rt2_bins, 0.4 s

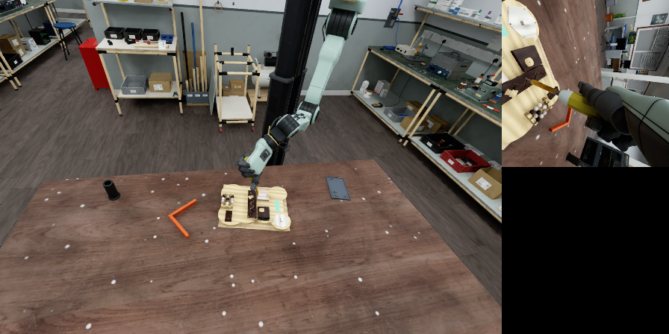R 38 -682 964, -74 -27 -62, 45 -88 -15, 0, tips 80 114 95, 28 40 85, 7 38 70, -16 37 60. Base. Camera 407 -1215 1592, -37 64 -68, 82 57 9

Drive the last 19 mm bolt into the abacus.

0 96 79 139 99 165 133 255 128 128 128 128 128 128 128 128 128 128 128 128 128 128 128
